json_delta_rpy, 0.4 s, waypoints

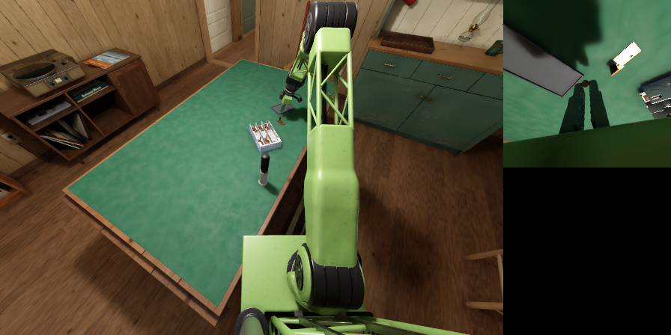R 1021 -3 48, 11 20 -97, -99 11 -9, 10. Base. Head 0 54. Camera 13 195 783, 59 0 -81, 0 -100 0

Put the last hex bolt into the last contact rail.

{"arm": {"position": {"x": -31.6, "y": 14.5, "z": -1.0}, "rotation": {"roll": -17.0, "pitch": 2.9, "yaw": 16.6}, "grip": 0.00}, "base": {"forward": 0.2, "left": -0.1, "turn_left": 0.0}}
